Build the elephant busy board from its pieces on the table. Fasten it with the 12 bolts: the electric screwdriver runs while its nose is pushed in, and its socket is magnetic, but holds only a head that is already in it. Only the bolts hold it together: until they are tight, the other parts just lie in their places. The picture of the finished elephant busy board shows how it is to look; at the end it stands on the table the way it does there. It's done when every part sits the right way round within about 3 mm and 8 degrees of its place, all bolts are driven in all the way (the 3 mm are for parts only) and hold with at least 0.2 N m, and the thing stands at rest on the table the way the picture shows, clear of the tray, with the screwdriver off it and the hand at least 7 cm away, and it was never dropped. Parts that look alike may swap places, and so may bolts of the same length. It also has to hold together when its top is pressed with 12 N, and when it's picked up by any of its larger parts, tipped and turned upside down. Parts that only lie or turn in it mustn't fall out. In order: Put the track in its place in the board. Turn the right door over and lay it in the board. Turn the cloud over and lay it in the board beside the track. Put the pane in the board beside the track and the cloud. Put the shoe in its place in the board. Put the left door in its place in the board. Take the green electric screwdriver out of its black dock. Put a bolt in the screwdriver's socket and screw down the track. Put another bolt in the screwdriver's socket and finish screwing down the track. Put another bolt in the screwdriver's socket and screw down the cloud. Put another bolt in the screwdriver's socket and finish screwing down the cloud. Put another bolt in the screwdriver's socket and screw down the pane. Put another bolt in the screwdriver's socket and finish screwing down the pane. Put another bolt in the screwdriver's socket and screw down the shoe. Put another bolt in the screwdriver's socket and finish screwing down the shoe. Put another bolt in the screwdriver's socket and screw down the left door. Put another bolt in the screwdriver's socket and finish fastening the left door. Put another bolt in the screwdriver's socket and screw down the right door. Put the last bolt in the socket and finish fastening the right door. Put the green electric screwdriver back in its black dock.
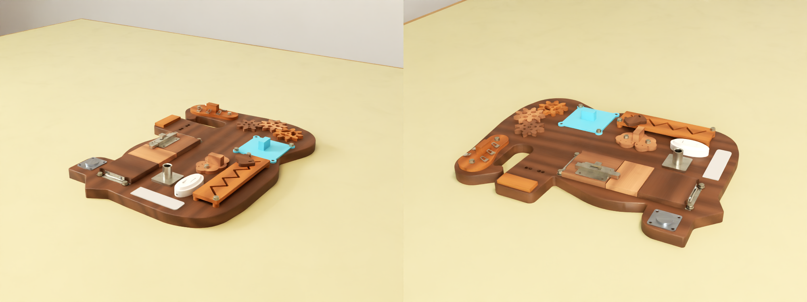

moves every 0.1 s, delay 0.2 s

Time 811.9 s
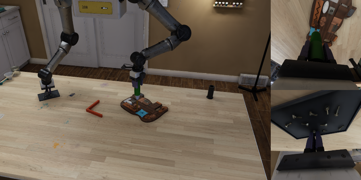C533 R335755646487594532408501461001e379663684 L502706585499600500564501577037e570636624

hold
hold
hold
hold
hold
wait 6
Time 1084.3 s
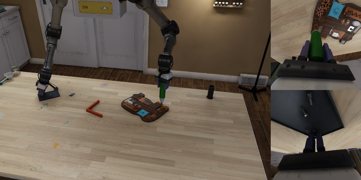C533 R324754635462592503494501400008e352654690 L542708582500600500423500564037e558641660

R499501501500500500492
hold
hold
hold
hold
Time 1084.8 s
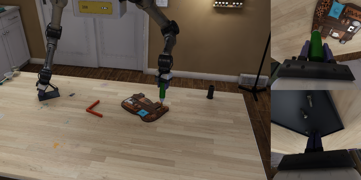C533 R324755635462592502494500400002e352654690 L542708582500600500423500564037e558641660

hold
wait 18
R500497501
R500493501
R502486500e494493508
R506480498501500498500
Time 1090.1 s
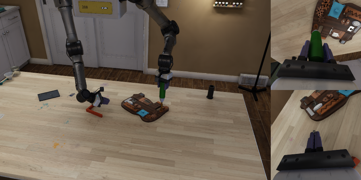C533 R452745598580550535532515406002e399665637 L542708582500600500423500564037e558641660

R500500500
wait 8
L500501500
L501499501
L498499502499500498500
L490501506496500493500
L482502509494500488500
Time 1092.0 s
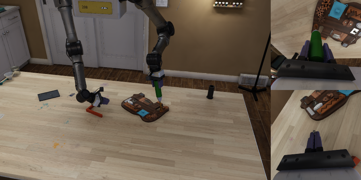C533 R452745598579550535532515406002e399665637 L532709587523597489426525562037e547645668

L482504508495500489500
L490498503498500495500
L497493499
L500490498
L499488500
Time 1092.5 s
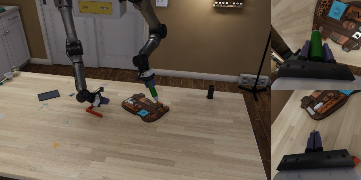C533 R452745598579550535532515406002e399665637 L524710591539590481432542560037e539648671

L495483501500500500500
L488479501501500502500
L478478502502500504500
L467480503502500506500
L458484504503500507500
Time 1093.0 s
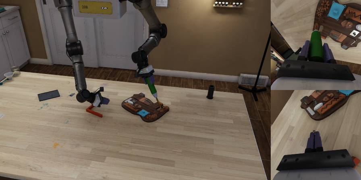C533 R452745598580550535532515406002e399665637 L521702591537591483431540560037e538648672

L452487504504500508500
L449488504504500509500
L449489505504500509500
L450488507504500509500
L451488507504500510500
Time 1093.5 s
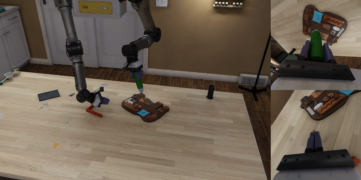C533 R452745598579550535532515406002e399665637 L497695593524597489426525562037e524655670

L450487507504500510500
L450488507504500509500
L451490506503500508500
L455492504503500507500
L463494501503500506500
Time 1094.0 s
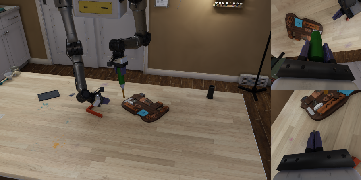C533 R452745598579550535532515406002e399665637 L471689597507600496423508563037e506659668

L472496498502501504500
L483499497
L491500498
hold
hold
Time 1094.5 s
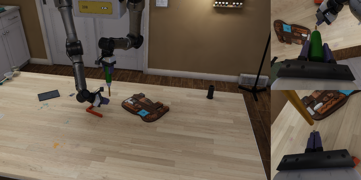C533 R452745598579550535532515406002e399665637 L455688596500600499423500564037e497661665

hold
hold
hold
hold
L500499500
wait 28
L500501501
L500504504
L500506506e500496509
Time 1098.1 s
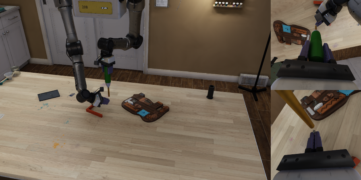C533 R452745598580550535532515406002e399665637 L455688596500600499423500564037e497661665

L500507504
L500507501
L500506499
R500499500 L500504500
L500503500
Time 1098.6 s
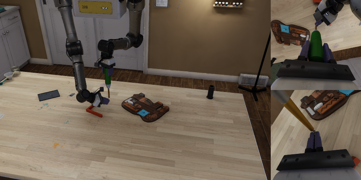C533 R452745598580550535532515406002e399665637 L455692598500600499423500564037e497659667

L500502500
L500501499
L500500499
L500500498
L500500498
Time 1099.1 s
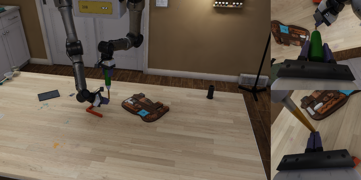C533 R452745598579550535532515406002e399665637 L455694598500600499423500564037e497659667

L500500497
L500500498499509500500
L500500499499526500500
L500500499499538500500
L500500499499542500500
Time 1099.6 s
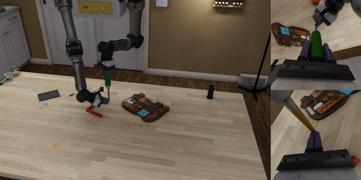C533 R452745598579550535531515406002e399665637 L455694597500600500435500576037e501661663

L500500499499543501500
R500499500 L500500500499543501500
L500499499499543500500
L499499499499543500500
L499499499500543500500e522500466
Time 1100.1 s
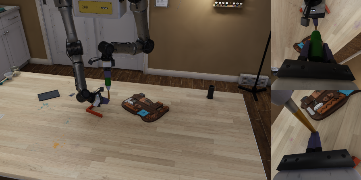C533 R452745598580550535531515406000e399665637 L455694597500600500507500600036e518664646

L499499499500542500500
L499499499500533500500
L500499499499517501500
hold
hold
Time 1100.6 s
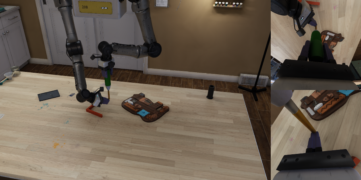C533 R452745597579550535532515406000e399665637 L454694597500600500564500577037e527663631

hold
hold
hold
hold
hold
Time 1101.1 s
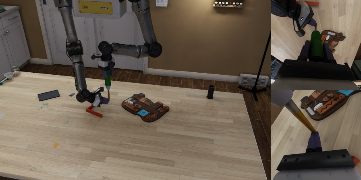C533 R452745598580550535531515406000e399665637 L454694597499600501564500577037e527663631

hold
hold
L500499500499500500500
hold
L500499500
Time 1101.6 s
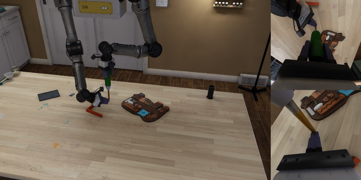C533 R452745598580550534531515406000e399665637 L454694597499600500564500577037e527663631

hold
hold
hold
hold
hold
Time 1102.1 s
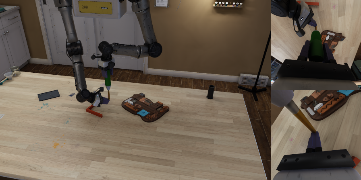C533 R452745598580550535531515406000e399665637 L454694597500600501564500577037e527663631

L500500500
L500499500
hold
hold
hold
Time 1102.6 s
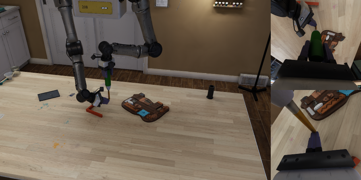C533 R452745598579550535532515406000e399665637 L455694597500600500564500577037e527663632

L499499500
L499500499
L499499499
L500499500
R501500500500500500514
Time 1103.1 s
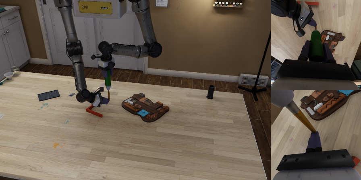C533 R452745598580550535531515406000e399665637 L454694597500600501564499577037e527663631

R501500500500500500510
R500500500
hold
hold
hold
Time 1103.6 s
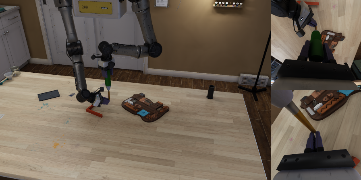C533 R452745598579550535532515406013e399665637 L454694597499600500564500577037e527663631

hold
hold
L500498500
L500496500
L500494500
L500492500
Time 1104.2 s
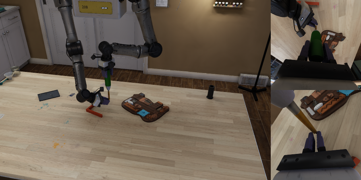C533 R452745598579550535532515406010e399665637 L454694597499600500564500577037e527663631

L500490499
L500489499
L500489499
L500493500
hold
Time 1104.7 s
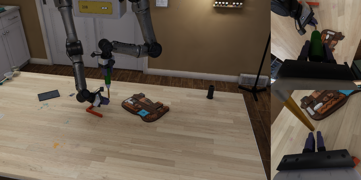C533 R452745598579550535532515406010e399665637 L455689597499600500564500577037e526663631

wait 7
L500498500
hold
hold
hold
hold
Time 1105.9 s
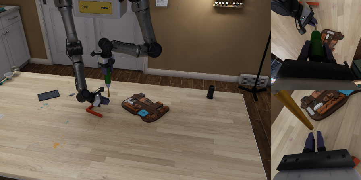C533 R452745598579550535532515406010e399665637 L454689597499600500564500577037e526664630

hold
hold
hold
hold
hold
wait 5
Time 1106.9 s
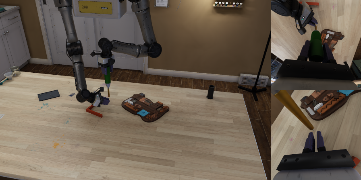C533 R452745598579550535532515406010e399665637 L454689597499600500564500577037e526664630

hold
hold
hold
hold
hold
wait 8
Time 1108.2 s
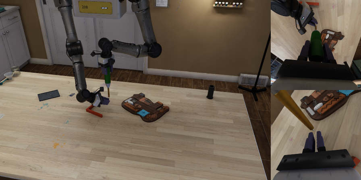C533 R452745598579550535532515406010e399665637 L454689597499600500564500577037e526664630

hold
hold
hold
hold
hold
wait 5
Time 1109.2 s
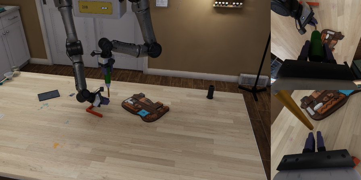C533 R452745598579550535532515406010e399665637 L454689597499600500564500577037e526664630

hold
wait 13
R499500500 L502499500
R496499499 L507500499
R492497499 L514501498
R483495500501500503500 L525501498
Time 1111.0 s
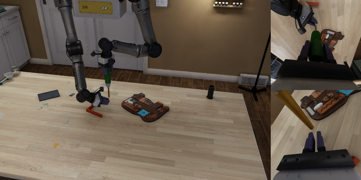C533 R452745598579550535532515406010e398665637 L456689597499600500564500577037e528663631

R474494502501500507516 L535501499e534487508
R464495507500500512500 L545502500
R457497512500501516500 L552502500
R453499517501502519500 L554502499
R451500519501502521500e470500534 L553502498500500499500e550464507
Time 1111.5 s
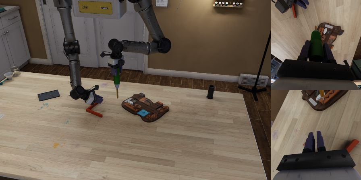C533 R436743600570562534528520406012e389667649 L475690596499600500564501577037e547654634

R449502520500502522500 L553503496
R447503520499502522500 L553503495
R447503519499502522500 L554504495e543453501
R447503519499503522500 L554504497
R446502520498504522500 L553504499
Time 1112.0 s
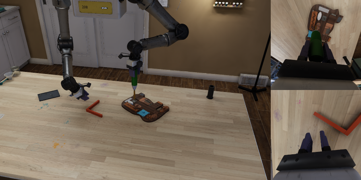C533 R409743610542585532515528405026e375666666 L503692594499600500564501577037e573632636

R447502519497504521500 L554503498e531446493
R446501517496503521500 L555502497
R446500516496503522500 L554501496
R447499516495504522500 L550502495e517450480
R449499517495504521500 L545504496
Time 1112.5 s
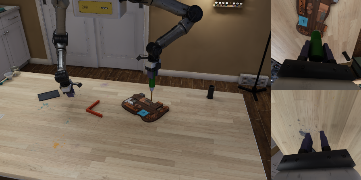C533 R380744619508597524497525403026e364661679 L531695593499600500564501577037e589603631

R448498518494504521500e483488521 L538506498
R449497516494504520500 L531507498
R451499515493504519500 L519508498
R458503515493503518500 L509507499
R467506513495502514500 L503503499
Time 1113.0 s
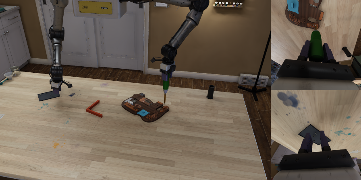C533 R353743628473595514483510402026e356656690 L550699592499600500564500577037e592590624

R477508509497502510500
R487509504498501505500
R495509503499500502500e498501498
L500499500500500501500
hold
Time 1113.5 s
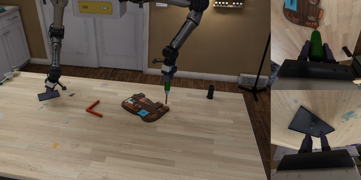C533 R342747632459591509480501402026e356655692 L550700592500600500564500577037e592591625

hold
hold
hold
hold
hold
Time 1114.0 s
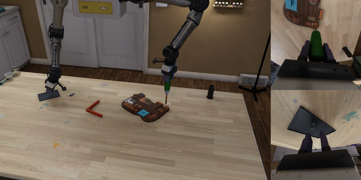C533 R342747632459591509480501402026e355655691 L550700592499600500564501577037e592590624

hold
hold
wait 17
R500501500500499500482
R498505499500494500500 L503500500
R497510499500489500500 L505501499e500501502
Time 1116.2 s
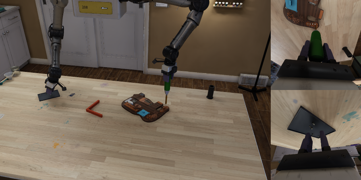C533 R342747632459591509480501402026e355655691 L550700592499600500564501577037e592590624

R498512500500491500500 L505504499
R500512501 L502506500
R501510500499499500500 L500506499
R501508500 L500505499
R501506501 L500503500
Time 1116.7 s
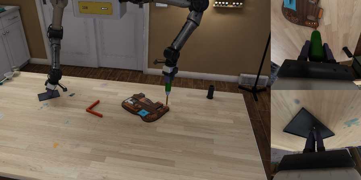C533 R341752632458591505491501400006e355656690 L552702592499600500564501577037e591593626

R501504500500500500494 L500501500
L500500499
L500501500
R500501500
L501501500
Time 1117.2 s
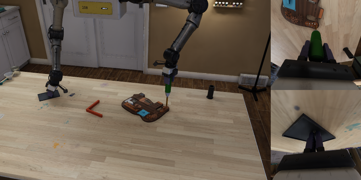C533 R341754632458590504492500400002e355656689 L552704592499600500564501577037e591595627

hold
L500500500
hold
hold
hold
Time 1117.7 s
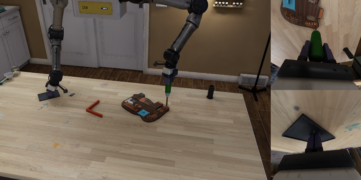C533 R341754632458590504492500400002e355656689 L552704592499600500564501577037e591595627

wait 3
L501498500
L501496500
L501494500
hold
L500497499
L500498500
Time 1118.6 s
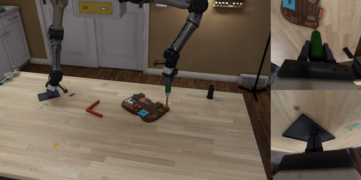C533 R341754632458591504492500400002e355656689 L552703592499600500564501577037e591593626

hold
hold
hold
hold
hold
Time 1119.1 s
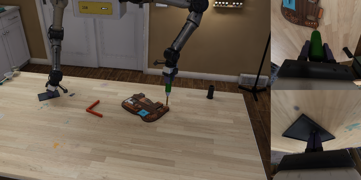C533 R341754632458591504492500400002e355656689 L552703592499600500564501577037e591593626

hold
hold
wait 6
L500500499
hold
L500501499
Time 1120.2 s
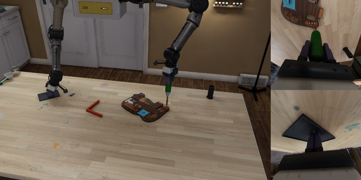C533 R341754632458591504492500400002e355656689 L552703592499600500564501577037e591593626

L500501499
L500502499
L500502499
L500502500
L500501499
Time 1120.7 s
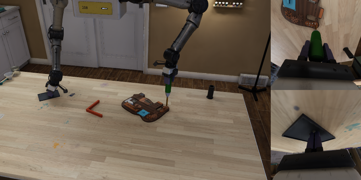C533 R341754632458591504492500400002e355656689 L552704591499600500564501577037e591595627

L500502500
hold
hold
hold
hold
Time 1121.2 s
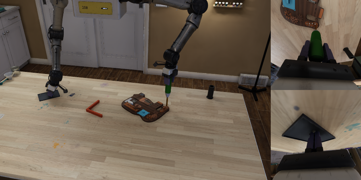C533 R341754632458590504492500400002e355656689 L552704591499600500564500577037e591595627

L500500500
L501498500
L500496500
L500495500
hold
L500497500
hold
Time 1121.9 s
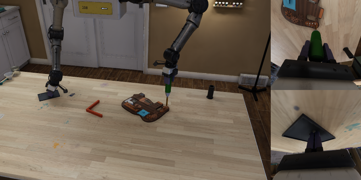C533 R341754632458590504492500400002e355656689 L552703591499600500564501577037e591593626

hold
hold
hold
hold
hold
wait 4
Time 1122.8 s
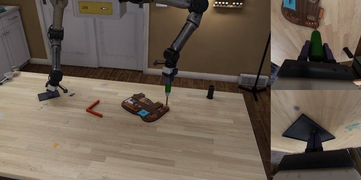C533 R341754632458591504492500400002e355656689 L552703591499600500564501577037e591593626

hold
hold
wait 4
L501500500
L501501499
hold
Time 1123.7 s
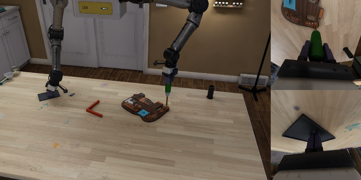C533 R341754632458591504492500400002e355656689 L552703591499600500564501577037e591593626

L500500500
L501501501
L501501500
L501501500
L500501500
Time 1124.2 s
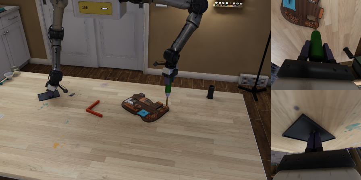C533 R341754632458591504492500400002e355656689 L552704591499600500564501577037e591594626

hold
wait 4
L500500500
L500497500
L500495500
L500496499
